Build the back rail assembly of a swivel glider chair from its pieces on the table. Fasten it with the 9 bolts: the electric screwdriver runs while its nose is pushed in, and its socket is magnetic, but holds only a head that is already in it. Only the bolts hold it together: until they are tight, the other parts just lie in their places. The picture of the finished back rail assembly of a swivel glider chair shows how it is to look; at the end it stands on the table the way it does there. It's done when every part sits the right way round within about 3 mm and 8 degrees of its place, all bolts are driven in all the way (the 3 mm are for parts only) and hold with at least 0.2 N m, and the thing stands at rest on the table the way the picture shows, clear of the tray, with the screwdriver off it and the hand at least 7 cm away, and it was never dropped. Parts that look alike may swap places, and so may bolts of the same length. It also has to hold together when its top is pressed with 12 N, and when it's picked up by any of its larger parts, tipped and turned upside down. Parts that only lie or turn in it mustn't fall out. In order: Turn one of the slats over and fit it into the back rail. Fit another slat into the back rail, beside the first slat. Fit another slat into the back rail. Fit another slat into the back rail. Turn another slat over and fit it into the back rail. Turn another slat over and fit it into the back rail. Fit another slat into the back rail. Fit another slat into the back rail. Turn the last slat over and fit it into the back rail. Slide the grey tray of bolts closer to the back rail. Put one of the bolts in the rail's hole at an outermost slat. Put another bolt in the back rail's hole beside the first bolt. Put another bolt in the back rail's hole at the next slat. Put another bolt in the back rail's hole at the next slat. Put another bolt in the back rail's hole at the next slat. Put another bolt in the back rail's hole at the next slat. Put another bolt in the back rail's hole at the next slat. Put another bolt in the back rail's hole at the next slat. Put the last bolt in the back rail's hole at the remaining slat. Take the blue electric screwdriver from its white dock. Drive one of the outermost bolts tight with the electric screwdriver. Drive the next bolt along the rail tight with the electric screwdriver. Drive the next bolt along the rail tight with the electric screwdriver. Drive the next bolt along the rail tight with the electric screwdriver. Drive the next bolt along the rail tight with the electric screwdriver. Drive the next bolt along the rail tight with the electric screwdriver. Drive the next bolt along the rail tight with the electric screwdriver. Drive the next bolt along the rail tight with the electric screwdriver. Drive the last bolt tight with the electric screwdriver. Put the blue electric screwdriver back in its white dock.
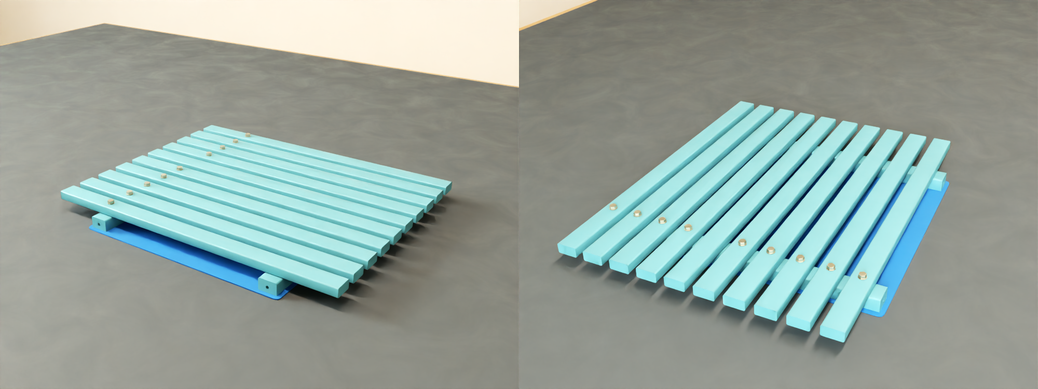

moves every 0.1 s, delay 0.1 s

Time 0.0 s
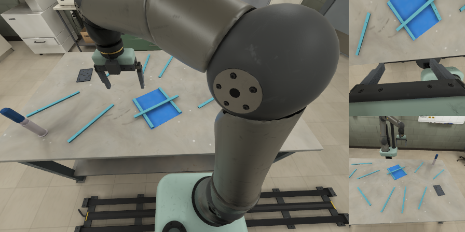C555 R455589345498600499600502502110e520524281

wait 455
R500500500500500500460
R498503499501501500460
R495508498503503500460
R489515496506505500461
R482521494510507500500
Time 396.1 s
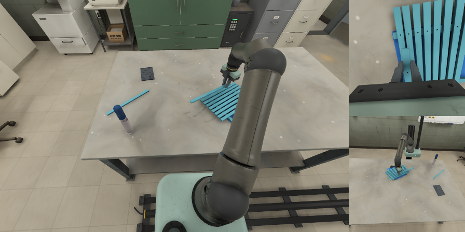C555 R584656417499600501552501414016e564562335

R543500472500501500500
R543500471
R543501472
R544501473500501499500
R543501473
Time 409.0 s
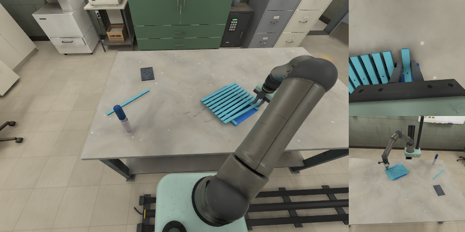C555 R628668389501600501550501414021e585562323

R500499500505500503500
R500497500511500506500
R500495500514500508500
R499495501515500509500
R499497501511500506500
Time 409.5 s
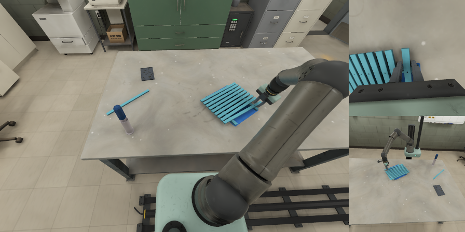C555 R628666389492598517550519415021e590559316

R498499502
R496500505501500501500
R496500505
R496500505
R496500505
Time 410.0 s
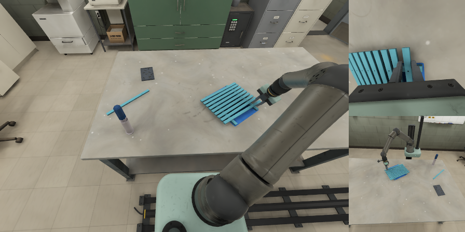C555 R626665391488596524548527417021e593559312

R498500504
hold
hold
R500501500
hold
hold
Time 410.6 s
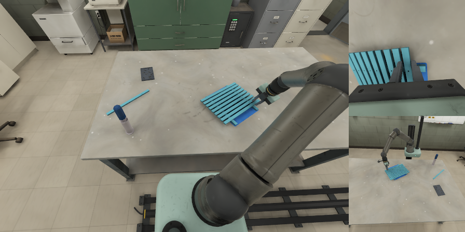C555 R625665392488596524548527417021e593559313

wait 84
R500499500
R500493499
R499486498
R493474498
R486463500500500500513
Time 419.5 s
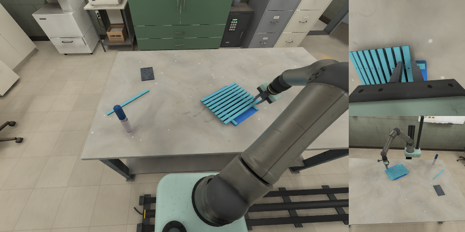C555 R625661392488596524548527417021e592557312

R475459499500500499500
R467460498500499498500
R463460497499499498500
R464461497499500498500
R463463497500500498500
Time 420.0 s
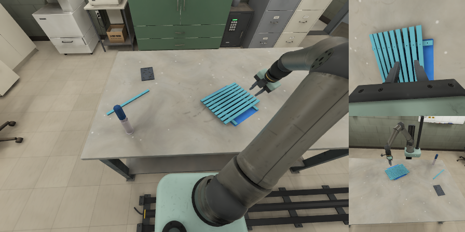C555 R609639391491597524550525417034e578543305

R461464496500499498500e473479482
R461464496499499498500
R462463495499499498500
R461464496500499498500
R461466497500499498500
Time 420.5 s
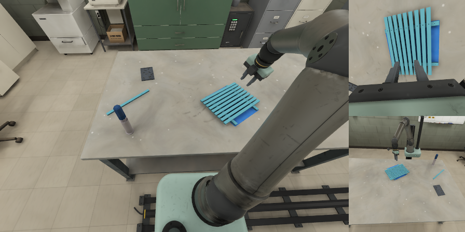C555 R588618389495597524552523418034e562531296

R458469498499499498500
R454471497500500498500
R452475497500500497500
R451479497500499497500
R449485498500499497500
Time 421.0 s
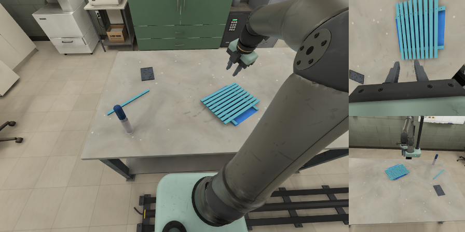C555 R563603387500597524554520418034e548525287

R449488496500499497500
R447492496500499497500
R447496496500499497500
R447499496499499497500
R446499496500499497500
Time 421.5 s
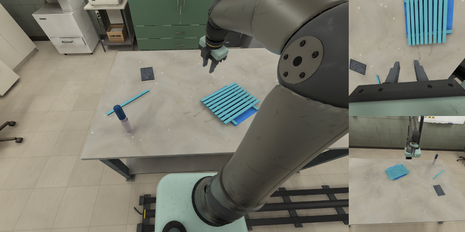C555 R534598385505597524556517419034e540523282

R446499497500498497500
R447499496500498497500
R447500497500499497500
R445500496500499497500
R444502496500499497500e491506521
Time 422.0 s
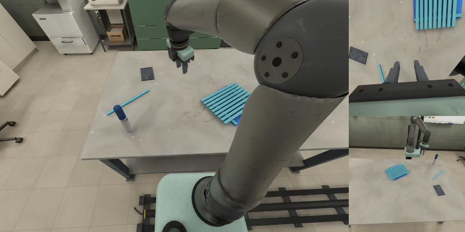C555 R505598383510597524559513420034e535524287

R446502496500499497500
R447502497501499497500
R445503497501498497500
R446507497500498497500
R447512497500499497500
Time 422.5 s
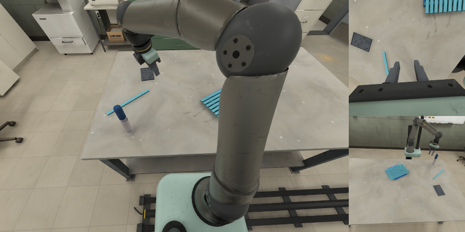C555 R474599381516596524562510422034e527529299

R448517497500499498500
R451520496501499498500
R455524496501499497500e470522521
R456527495501499497500
R458531496500499498500
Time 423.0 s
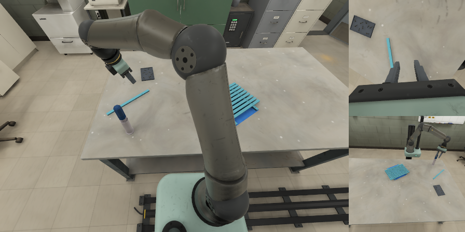C555 R447610379521595525563507423034e510539312

R459533495500498498500
R461535497501498498500
R462536498501499498500
R463538498500499498500
R463540498500499498500
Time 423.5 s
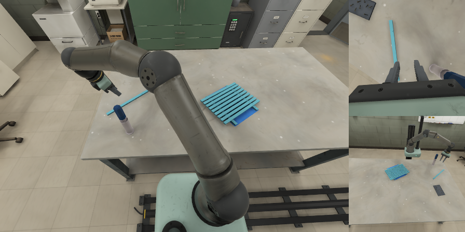C555 R425629377524594526565504424034e491555319

R464540499501499498500e465542505
R464539499501499498500
R466538498501499499500
R469534497501499499500
R477525498501499499500
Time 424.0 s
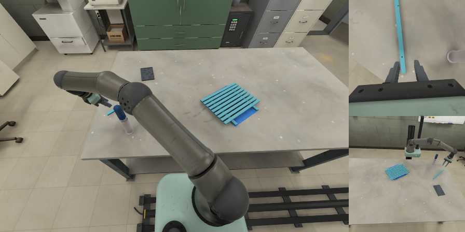C555 R406650376528592527566502425034e471579321

R485516500500499499500
R492508500
hold
hold
hold
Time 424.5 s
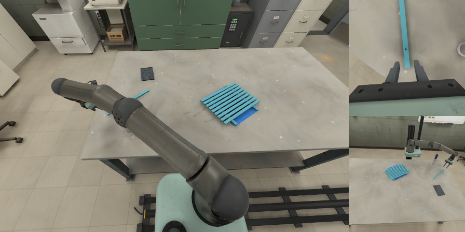C555 R400656375528592527567501426034e463593318

hold
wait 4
Re496499494
hold
R499499500e494497492
hold
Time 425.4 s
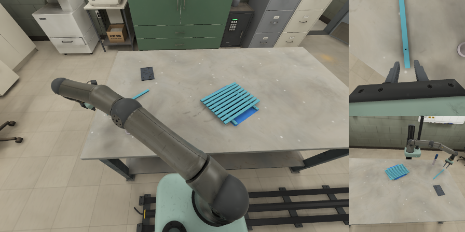C555 R400656375528592527567501426034e462591317

hold
hold
hold
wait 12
R500501500
R500506500
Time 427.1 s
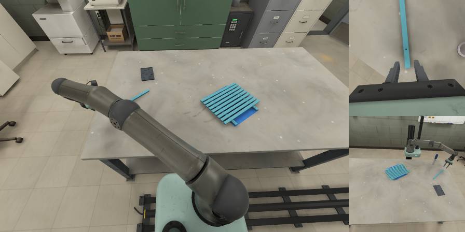C555 R400657375528592527567501426034e461591315

R499513500
R499522499
R499528498501499500500
R499525499
R499517500
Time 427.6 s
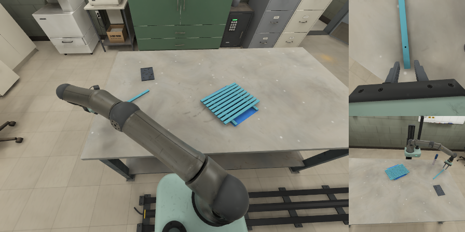C555 R400665375528592527567501426034e460595315

R499507500
R500502500
hold
R500500500500500500466
R500500500
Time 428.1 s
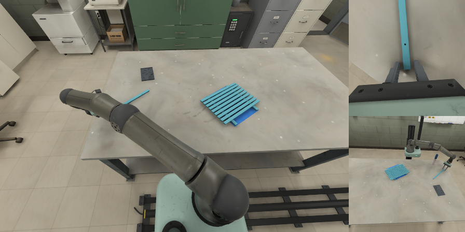C555 R400670375528592528568502426034e459597315

hold
hold
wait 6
R501496500
R502488501499501500500
R507478500498502502500
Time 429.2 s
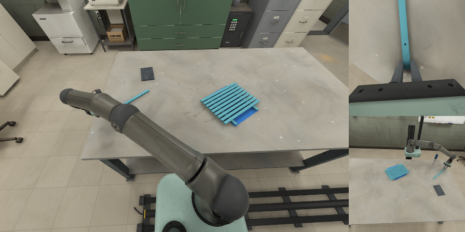C555 R400670375528592528568502426016e460596315

R514470499497503504500
R523464498495505507500
R529462499492507509500
R533460499491508510500
R534459500492508510500
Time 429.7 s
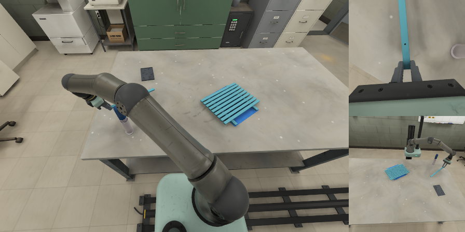C555 R409653375520596518561502421016e472575319

R534459500492508511500
R533461500492508512500
R534462499492508512500
R534461498492508513500
R533460499492508514500
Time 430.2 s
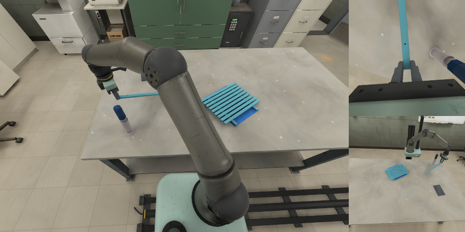C555 R428632374500600502548502412016e497551319

R532460500493508514500
R530462500493508515500
R530464499493508515500e541481486
R531466500494507515500
R531468500495507516500
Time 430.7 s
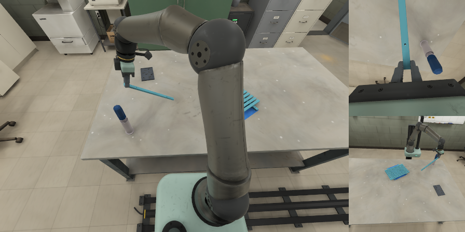C555 R445611374471595492533502406016e520537313

R530470500495507517500
R528472501495506516500
R526474501496506516500
R525477500496506517500
R524481500496506517500
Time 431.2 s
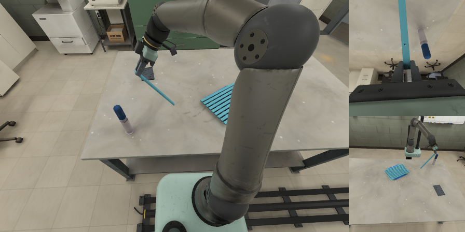C555 R461594374442581489521502402016e536529302

R523485501497505517500
R522488500497505517500
R521490499497505518500
R519493499498504518500
R517497499498504518500
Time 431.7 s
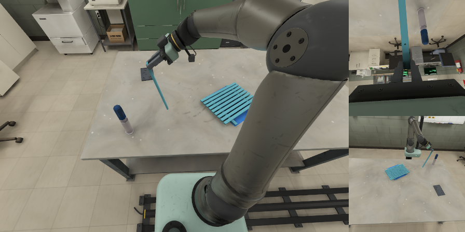C555 R474586374418557493510501400016e544527294

R515501500498503518500
R513504500499503518500
R511508500499503518500
R509512500499502518500
R507517500499501515500e523515521
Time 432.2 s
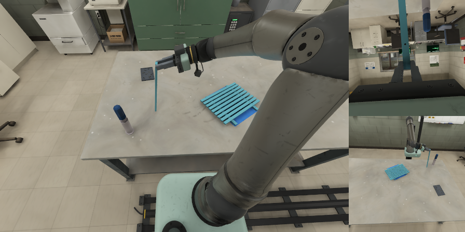C555 R482587374403525498503501400016e552529297

R504523500499501511500
R507527500
R513529500500500497500
R522526500500500490500
R530522501500500485500
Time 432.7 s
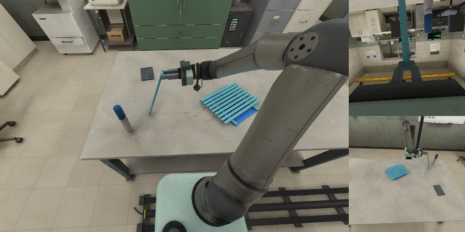C555 R486600374401510499501500400016e561536306

R533526501500500479500
R532528500500499477500
R529530500500499477500
R527532500500500478500
R525533499501500478500
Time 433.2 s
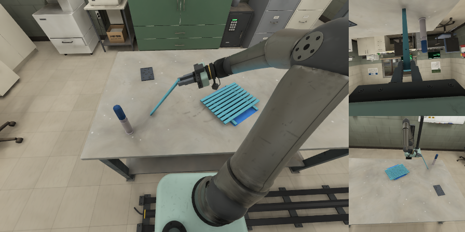C555 R505610375408539499501501400017e560533302

R523534500500500478500
R521535501500499478500
R524532501501500479500
R525531500501500479500
R523533499500500479500
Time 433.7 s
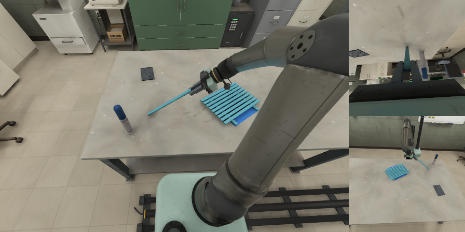C555 R520627374428569500502501400017e557532302

R521535499500500480500
R518536500501500480500
R516537500501500479500
R515537500500500479500
R513537500500500480500
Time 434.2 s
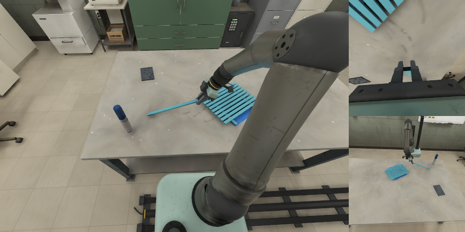C555 R531646374457590501502502400017e553533306

R510538501501500480500
R507536501501500481500
R505533501501500483500
R503526501501500486500
R502517501501500490500
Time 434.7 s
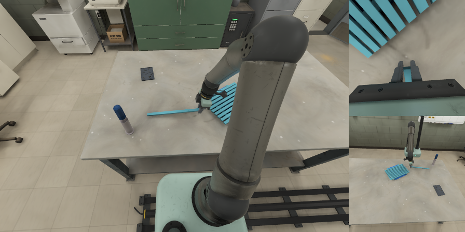C555 R536665374489599501502501400016e543538316

R502510500500500494500
R501504500
hold
hold
hold
R500500500500500500518
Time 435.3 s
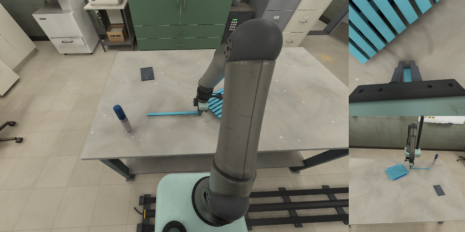C555 R537670375499600501503501400016e537540319

hold
hold
hold
hold
R499493500
R498485499
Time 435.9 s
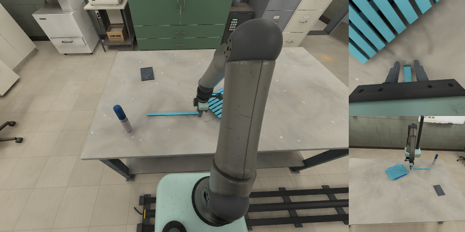C555 R537670375499600501503501400034e537540319

R487483499
R475485500
R473490500e490496494
R479495500
R488499500
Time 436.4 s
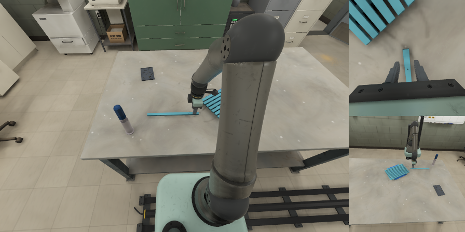C555 R527663374499600501503501400034e534536314

hold
hold
hold
hold
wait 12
R501505500
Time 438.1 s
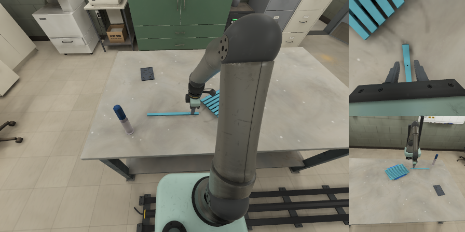C555 R525663374499600501503501400034e532536314

R502513500
R502517500
R501516500
R501511500
R500505500
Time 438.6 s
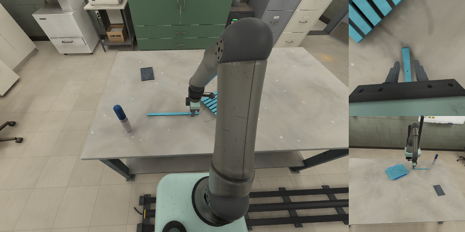C555 R526669374499600501503501400034e532539318

hold
R500500500500500500466
hold
hold
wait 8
R500497500
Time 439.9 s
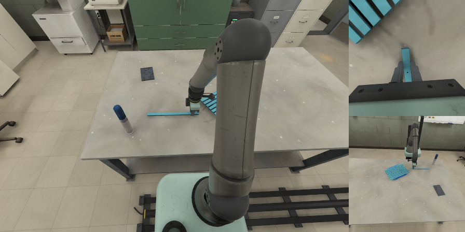C555 R526670374499600501503501400016e532540319

R502490500
R506481500
R512471501500499500500
R521470502500498500500
R535478503500496500500
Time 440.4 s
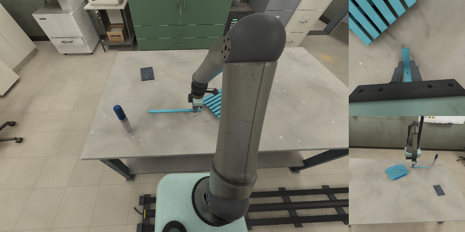C555 R530660375499600501504502400016e534536314

R547488505500494499500
R552496505500493499500
R552500504500493500500e526504503
R553500505500493500500
R554499505500492499500
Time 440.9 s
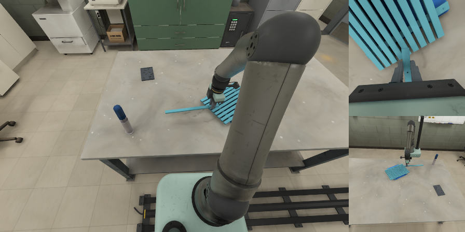C555 R556656377499600501516502401016e544535311

R553500505500492499500
R553500504500493500500
R554500504500493500500
R554499504500493499500
R553499505500493499500
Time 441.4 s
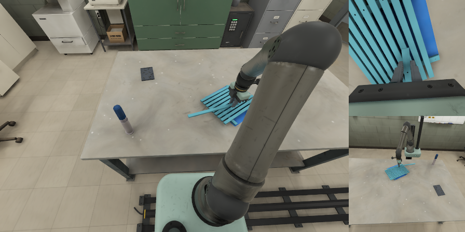C555 R586656379500600501530501405016e558539313

R552499506501493500500
R552500506501493500500e530514503
R553501505500493499500
R552501505500493499500
R547503505500493499500
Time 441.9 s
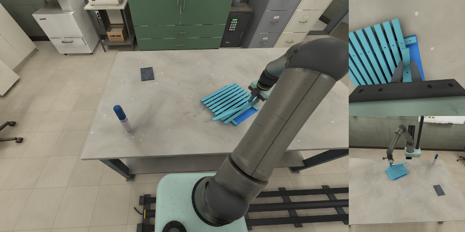C555 R615656382501600502543501410016e573547316

R540510504500494500500
R529516503500496500500
R515517502
R504512501
R500506500
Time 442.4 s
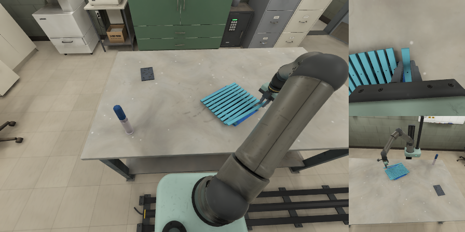C555 R631662384501600502550501413016e584557319

R500502500
hold
R500500500500499500500
hold
hold
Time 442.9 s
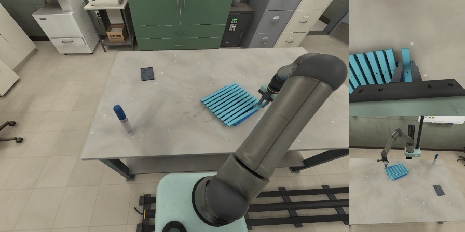C555 R631663384501600502551501414016e584557320

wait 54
R499501500
R499502500
R499503500
R500504500
R500504500
R500505500
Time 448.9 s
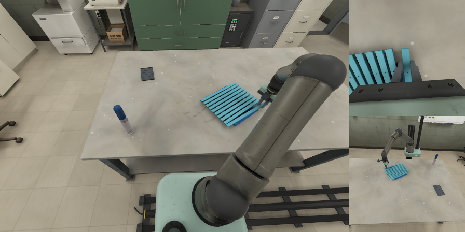C555 R631665384501600502551501414016e585558320

R500505500
R500506500
R500504500
hold
hold
